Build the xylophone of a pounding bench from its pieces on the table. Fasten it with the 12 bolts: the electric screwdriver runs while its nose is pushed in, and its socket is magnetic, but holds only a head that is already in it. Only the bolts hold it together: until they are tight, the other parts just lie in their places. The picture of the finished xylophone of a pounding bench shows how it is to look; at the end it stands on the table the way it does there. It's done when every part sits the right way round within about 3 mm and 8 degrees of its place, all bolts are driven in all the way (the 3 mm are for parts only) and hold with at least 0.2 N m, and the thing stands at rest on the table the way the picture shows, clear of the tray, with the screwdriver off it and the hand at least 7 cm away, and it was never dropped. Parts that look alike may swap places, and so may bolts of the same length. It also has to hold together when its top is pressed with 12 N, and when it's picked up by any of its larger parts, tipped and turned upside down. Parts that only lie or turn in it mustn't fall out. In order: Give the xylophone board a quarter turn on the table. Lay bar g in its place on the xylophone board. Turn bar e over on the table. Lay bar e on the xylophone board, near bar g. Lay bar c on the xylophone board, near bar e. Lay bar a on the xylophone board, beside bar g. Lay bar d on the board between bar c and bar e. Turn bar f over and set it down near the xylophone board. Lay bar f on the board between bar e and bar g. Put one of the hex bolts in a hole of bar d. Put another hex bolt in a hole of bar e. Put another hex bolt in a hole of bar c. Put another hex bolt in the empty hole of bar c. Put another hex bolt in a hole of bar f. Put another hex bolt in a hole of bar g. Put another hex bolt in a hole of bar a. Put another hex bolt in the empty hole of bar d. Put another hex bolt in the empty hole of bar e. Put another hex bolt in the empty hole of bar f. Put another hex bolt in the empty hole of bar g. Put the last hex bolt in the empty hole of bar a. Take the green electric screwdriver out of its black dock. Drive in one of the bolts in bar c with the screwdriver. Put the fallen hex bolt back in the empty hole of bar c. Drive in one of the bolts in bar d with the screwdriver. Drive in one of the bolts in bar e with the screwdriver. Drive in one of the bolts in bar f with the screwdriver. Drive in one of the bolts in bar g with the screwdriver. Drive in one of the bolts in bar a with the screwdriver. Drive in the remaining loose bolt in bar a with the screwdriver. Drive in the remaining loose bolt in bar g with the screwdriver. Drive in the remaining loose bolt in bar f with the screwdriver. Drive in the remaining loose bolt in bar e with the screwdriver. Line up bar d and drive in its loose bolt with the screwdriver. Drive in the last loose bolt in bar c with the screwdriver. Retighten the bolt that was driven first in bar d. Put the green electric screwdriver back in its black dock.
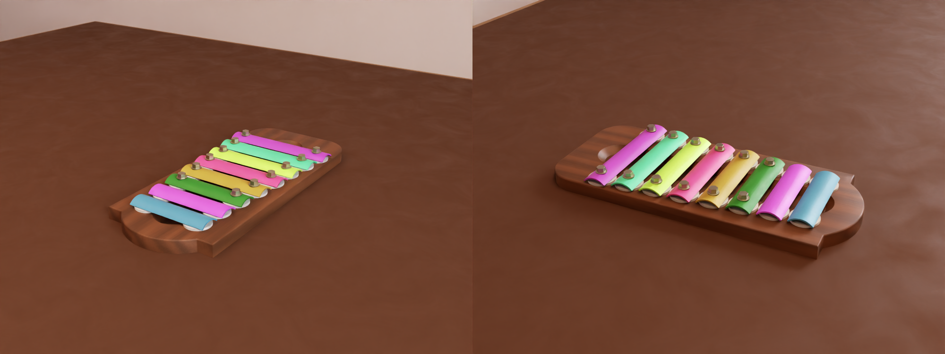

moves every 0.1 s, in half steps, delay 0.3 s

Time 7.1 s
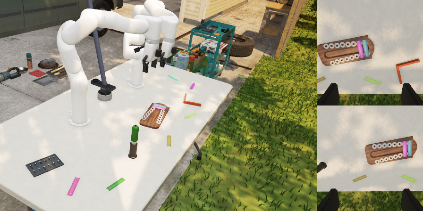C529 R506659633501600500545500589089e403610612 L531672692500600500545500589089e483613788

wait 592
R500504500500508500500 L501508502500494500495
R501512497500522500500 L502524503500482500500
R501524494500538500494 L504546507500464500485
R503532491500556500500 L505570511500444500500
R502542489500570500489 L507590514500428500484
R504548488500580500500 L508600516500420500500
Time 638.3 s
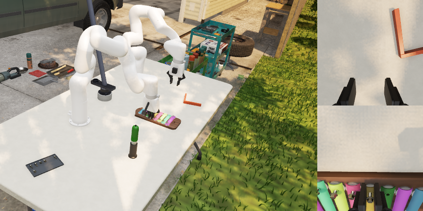C529 R517742642509598517409502542010e436614619 L555717722500600500591500459045e479612783

hold
hold
R500500500500500500514
R500500500500500500504
R500496500
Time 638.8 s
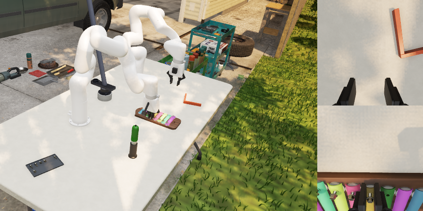C529 R517742642509598517409502542010e436614619 L555717722500600500591500459045e479612783

R500488500
R500478500
R500476500
R500480500
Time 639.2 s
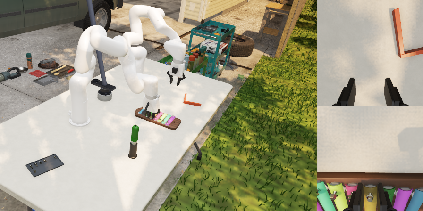C529 R517742642509598517409502542025e436614619 L555717722500600500591500459045e479612783

hold
R500498500
hold
hold
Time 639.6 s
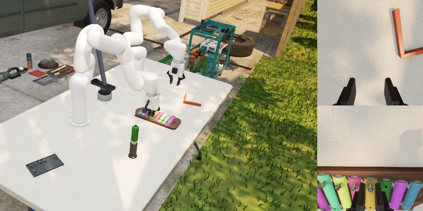C529 R517738642510598517409502542015e432613619 L555717722500600500591500459045e479612783

hold
hold
hold
hold
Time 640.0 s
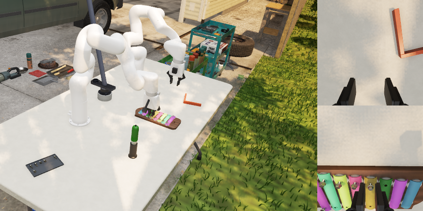C529 R517737642509598517409502542015e432613619 L555717722500600500591500459045e479612783

hold
hold
hold
hold
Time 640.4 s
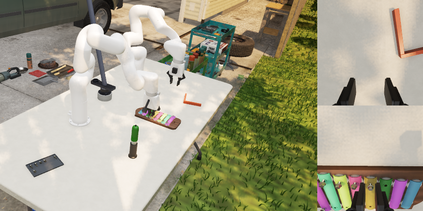C529 R517737642509598517409502542015e432613619 L555717722500600500591500459045e479612783

hold
hold
hold
hold
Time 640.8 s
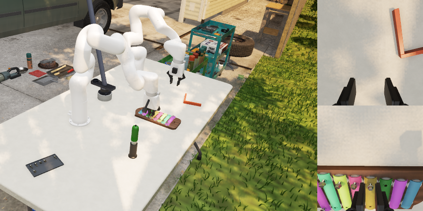C529 R517737642509598517409502542015e432613619 L555717722500600500591500459045e479612783

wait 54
R495500496500496500500
R486500483498486501500
R473500463496472501500
R459498438496452501500
R446500423493440500500
R440500413493436500500
R436502415493438500500
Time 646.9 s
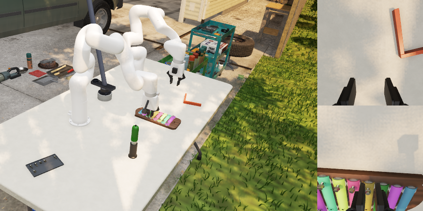C529 R514737638508598516405502532015e430612619 L555717722500600500591500459045e479612783

R434500407494444499500
R431500414497452499500
R431500411497458499500
R431500414497464499500
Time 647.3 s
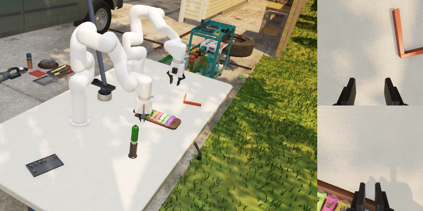C529 R502737621502599513401503488015e421611619 L555717722500600500591500459045e479612783

R429500415498472501500
R428500413501478502500
R430500419501484502500e469502497
R428498416501490502500
